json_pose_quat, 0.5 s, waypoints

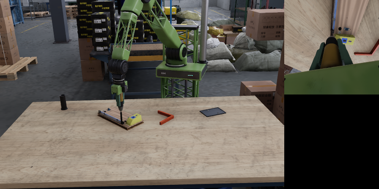R 805 -150 154, -1 -1 -100, -99 11 1, 34. Base. Camera 2249 554 845, -87 -34 -37, -35 94 -3
{"arm": {"position": [0.805, -0.150, 0.154], "rotation": [0.009, 0.668, -0.744, -0.001], "gripper": 0.034}, "base": [0.000, 0.000, 0.000]}

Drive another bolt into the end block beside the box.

{"arm": {"position": [0.805, -0.150, 0.150], "rotation": [0.006, 0.669, -0.744, -0.003], "gripper": 0.024}}
